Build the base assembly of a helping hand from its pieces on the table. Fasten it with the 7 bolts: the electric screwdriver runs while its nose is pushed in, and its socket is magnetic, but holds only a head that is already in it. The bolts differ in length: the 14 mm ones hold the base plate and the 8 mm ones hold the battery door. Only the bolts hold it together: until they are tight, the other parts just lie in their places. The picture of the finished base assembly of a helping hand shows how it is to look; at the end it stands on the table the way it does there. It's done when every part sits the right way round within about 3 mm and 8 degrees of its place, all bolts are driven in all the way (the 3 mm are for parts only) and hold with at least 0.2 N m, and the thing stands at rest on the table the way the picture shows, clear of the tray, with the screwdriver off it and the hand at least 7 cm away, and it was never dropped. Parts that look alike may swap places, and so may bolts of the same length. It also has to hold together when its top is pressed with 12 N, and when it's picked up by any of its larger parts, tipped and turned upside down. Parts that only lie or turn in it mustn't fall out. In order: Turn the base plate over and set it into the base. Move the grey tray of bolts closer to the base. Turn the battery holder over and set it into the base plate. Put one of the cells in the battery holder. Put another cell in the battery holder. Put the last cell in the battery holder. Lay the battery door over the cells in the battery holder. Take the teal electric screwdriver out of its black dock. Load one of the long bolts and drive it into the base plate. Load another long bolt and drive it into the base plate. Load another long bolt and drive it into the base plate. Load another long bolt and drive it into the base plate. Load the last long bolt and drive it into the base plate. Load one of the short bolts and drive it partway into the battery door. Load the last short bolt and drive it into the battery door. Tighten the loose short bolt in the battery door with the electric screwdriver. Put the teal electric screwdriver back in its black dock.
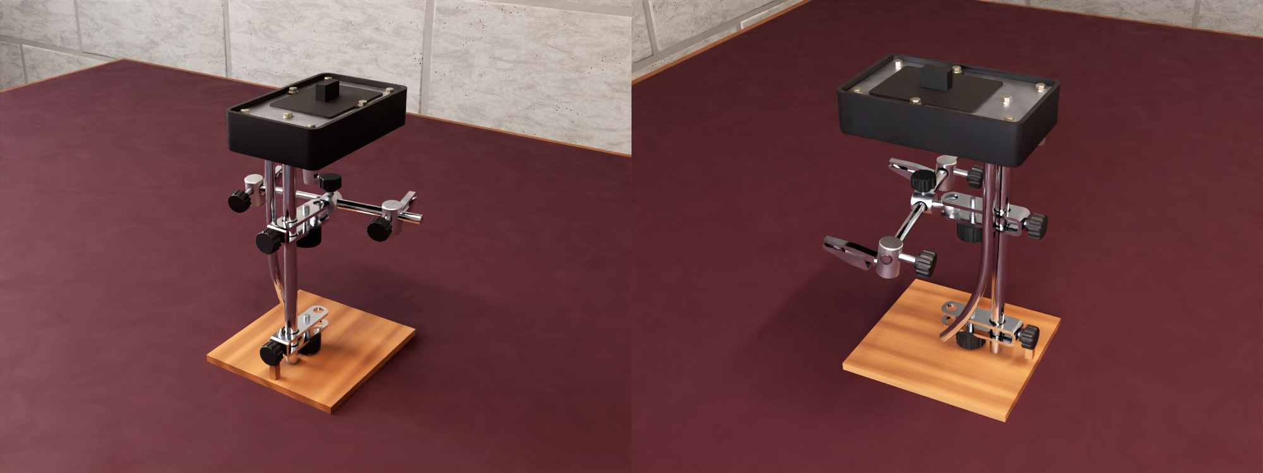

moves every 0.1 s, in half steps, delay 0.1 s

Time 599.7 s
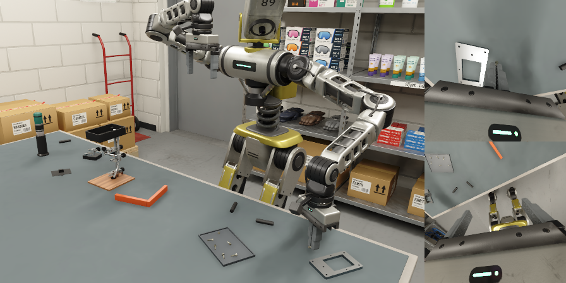C519 R492545546501600500434500576110e450510602 L567640451502600501463500593002e615561496

L410496511502504496500
L410496509
L410494509500502498500
L410492509500504496500
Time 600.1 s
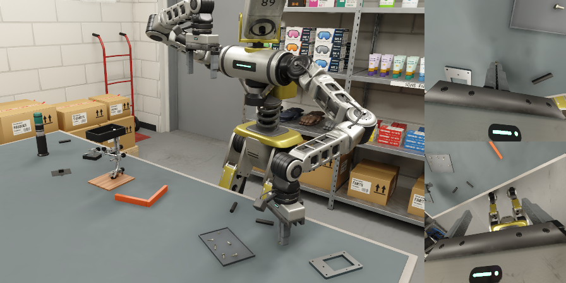C519 R492545546500600500434500576110e450510602 L547639453505600502465500594002e602571493

L414494511
L420498510502502498500
L436504508502502498500
L454512505500502498500
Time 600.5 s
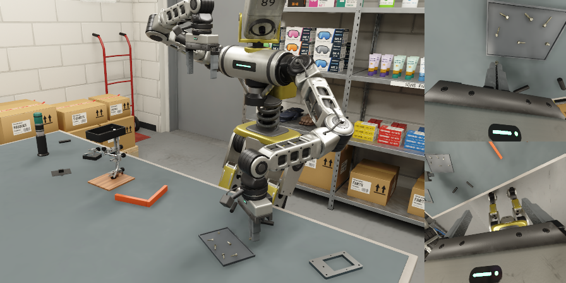C519 R492545546500600500434500576110e450510602 L529638455507600503467500594002e585575491

L472522503
L488526502
L496522500
L500516500
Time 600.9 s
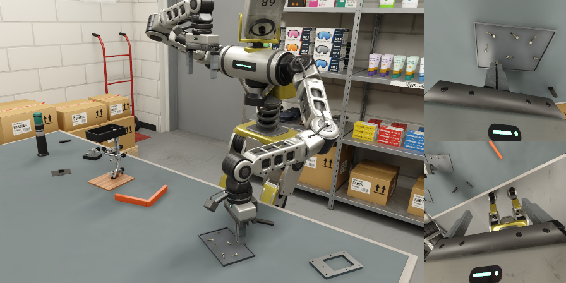C519 R492546546501600500434500576110e450510602 L522642456508600503468500595002e578577492

L500510500
hold
hold
hold
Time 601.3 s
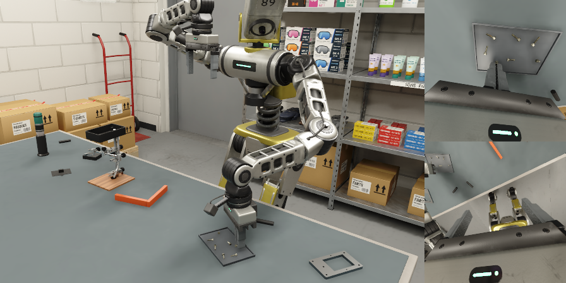C519 R492546546501600500434500576110e450510602 L522644455508600503468500595002e577578493

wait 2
L500502500
L500504500
L500508500
L500508500
L500508500
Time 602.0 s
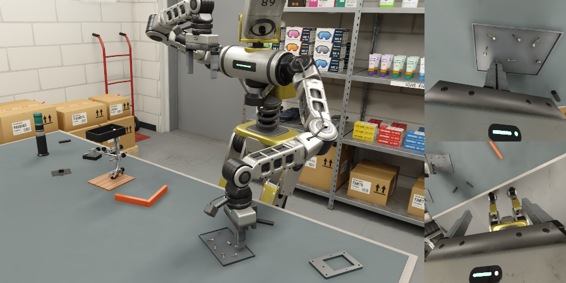C519 R492546546501600500434500576110e450510602 L522645455508600503468500595002e577578493

L500508500
L500508500
L500500500
hold
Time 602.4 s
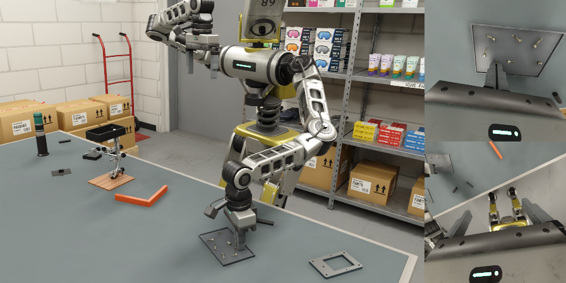C519 R492545547501600500434500576110e450510602 L522646455508600503468500595002e577579493

hold
hold
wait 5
L500500500500500500514
L500500500500500500508
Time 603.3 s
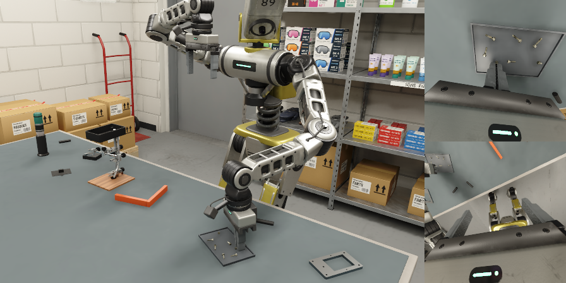C519 R492546546501600500434500576110e450510602 L522646455508600503468500595002e577579493

hold
hold
hold
L500498500
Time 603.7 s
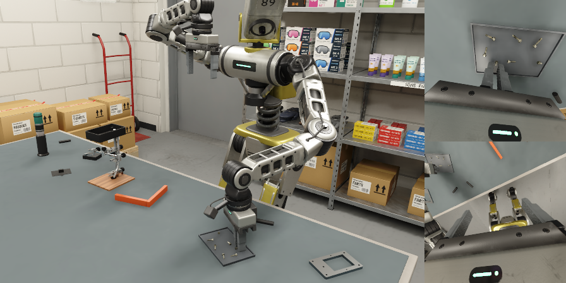C519 R492546546501600500434500576110e450510602 L522646455508600503468500595010e577579493

L500496500
L500490500
L500486500
L500484500
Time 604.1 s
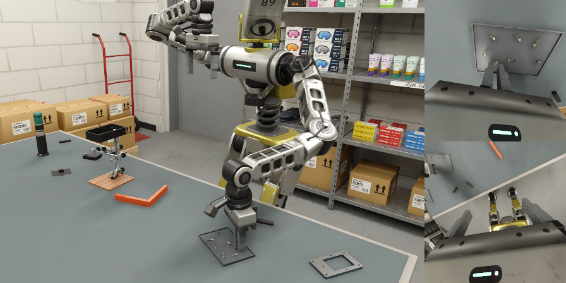C519 R492546546501600500434500576110e450510602 L522645455508600503468500595010e577578493

L500484500
L500486500
L500490500
hold
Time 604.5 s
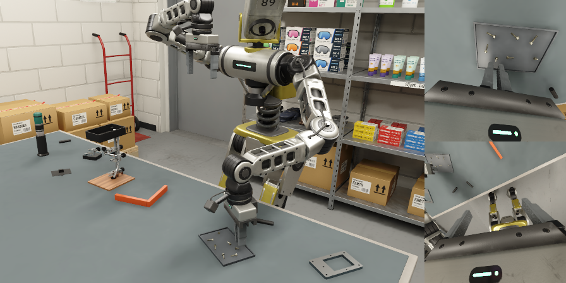C519 R492546546501600500434500576110e450510602 L522642456508600503468500595010e578577492

hold
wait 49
L502496500
L504492498
L514488496500500500540
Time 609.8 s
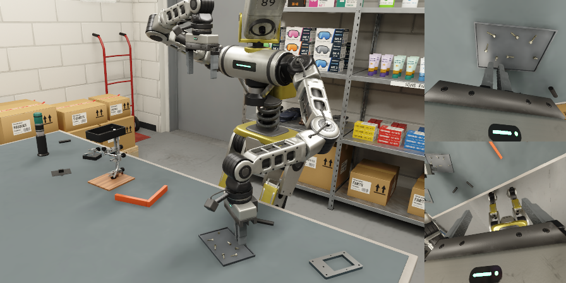C519 R492546546501600500434500576110e450510602 L522641455508600503468500595010e578577492

L530486493500500502540
L550486488500498502540
L569488482500498502540
L579490478500498502535
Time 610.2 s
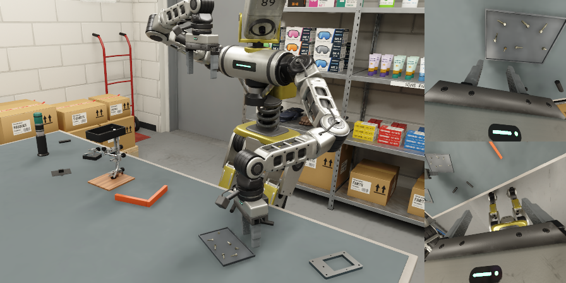C519 R492546546501600500434500576110e450510602 L530638453507600503467500594065e584575491

L585490477500498504500
L585490477498496504500
L587492477498496504500
L587492477
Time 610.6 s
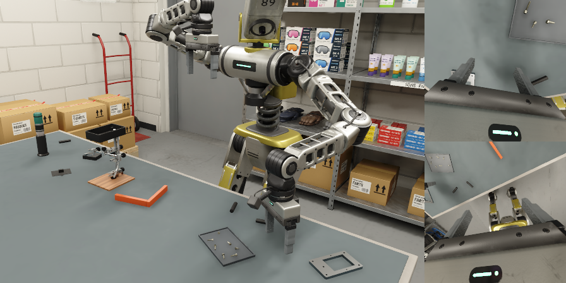C519 R492546546501600500434500576110e450510602 L548636449504600501465500594086e599570492

L587492475500498502500
L587492475500498504500
L587492477498496504500
L579496480
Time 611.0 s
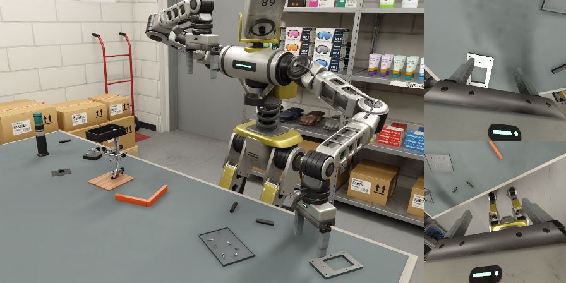C519 R492546546501600500434500576110e450510602 L566634443502600501464500593086e611563494

L567504482500498502500
L548512487
L530520493
L514522496
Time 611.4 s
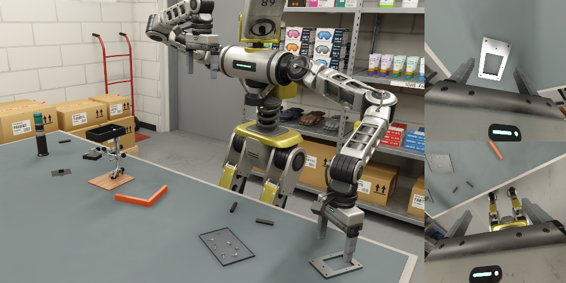C519 R492546546501600500434500576110e450510602 L579635440500600501463499593086e617557496

L504518500
L500512500
hold
hold
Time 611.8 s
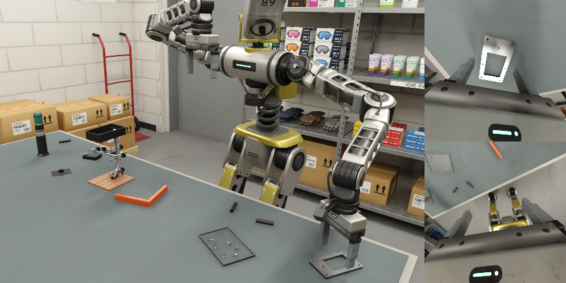C519 R492546546501600500434500576110e450510602 L580639440500600501463499593086e617559496

hold
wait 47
L500504500
L500508500
L500510500498498502500
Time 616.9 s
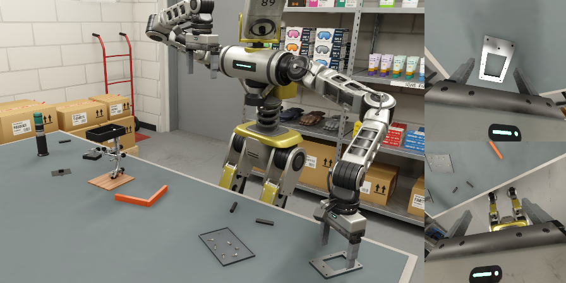C519 R492546546501600500434500576110e450510602 L580639440501600501463499593086e617559496

L500510500
L500510500500500500500
L500512500
L500512500500500500500
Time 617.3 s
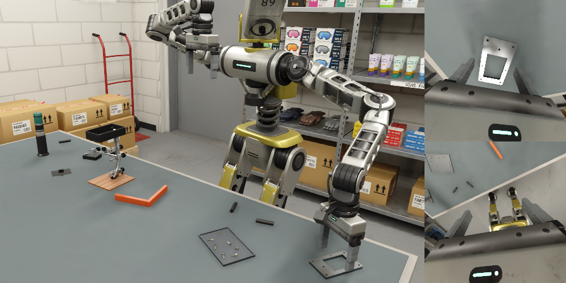C519 R492545547501600500434500576110e450510602 L580641440500600500462500592086e616560496

L500512502
L500512502
L500510500
L500510500
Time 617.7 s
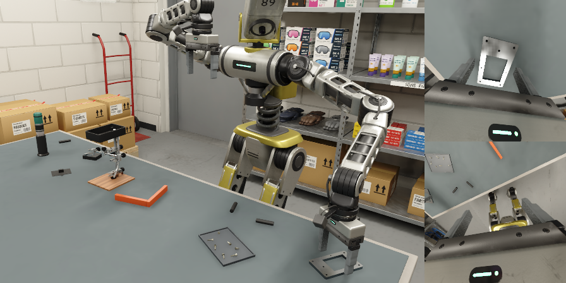C519 R492546547501600500434500576110e450510602 L580644440500600500462500592086e616561496

L500510500
L500510500
L500510500
L500510500
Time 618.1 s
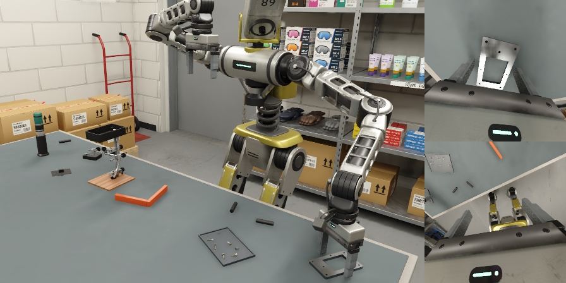C519 R492546546501600500434500576110e450510602 L580646440500600500462500592086e615562496

L500510500
L500506500
L500500500
hold
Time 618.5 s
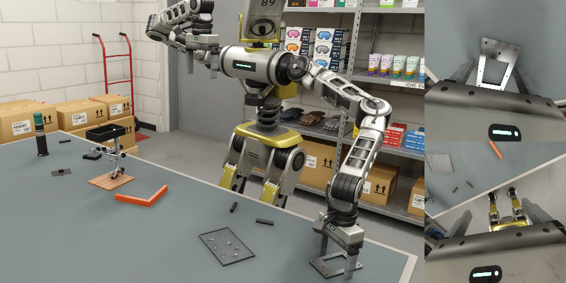C519 R492545547501600500434500576110e450510602 L580647440500600500462500592086e615563496

hold
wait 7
L500500500500500500460
L500500500500500500460
L500500500500500500460
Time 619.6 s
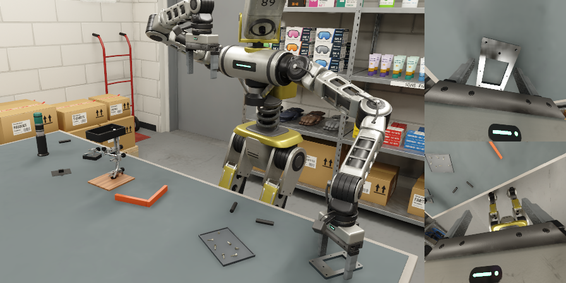C519 R492546546501600500434500576110e450510602 L580647440500600500462500592075e615563496

L500500500500500500490
L500500500500500500490
L500500500500500500490
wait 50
L500498500
L500496500
L500486500
L500476500
